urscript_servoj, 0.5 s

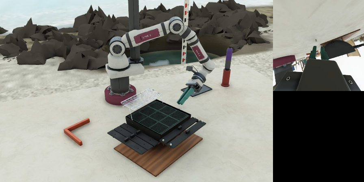R joints -74 65 82 -66 102 -25, 216 254 42, 36 -78 -52, 91 16 39, 14. Camera 1349 -300 773, -85 24 -47, 29 96 -3
servoj([-1.2899, 1.1421, 1.4328, -1.1583, 1.7865, -0.4420])
rq_move(210)

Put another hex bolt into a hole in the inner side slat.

servoj([-1.0926, 0.9438, 1.5361, -0.7938, 1.5299, 0.0660])
